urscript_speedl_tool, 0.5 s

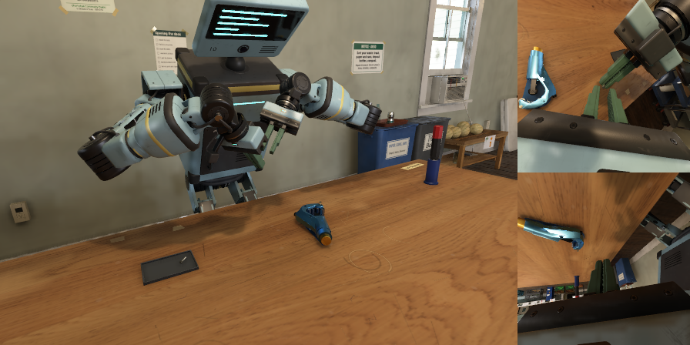R -9 202 740, 39 77 51, -80 0 60, 2. L 18 169 774, -42 71 -56, -91 -35 23, 16. Base. Camera 1143, -1 29 96, 100 5 0

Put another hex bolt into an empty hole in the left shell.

speedl(in_tool([-0.001, 0.001, 0.000, 0.00, 0.00, 0.00]), a=5) # right
rq_move(255) # right
speedl(in_tool([-0.001, 0.000, 0.008, 0.00, 0.00, 0.00]), a=5) # left
rq_move(218) # left
set_base([0.000, 0.000, 0.000])
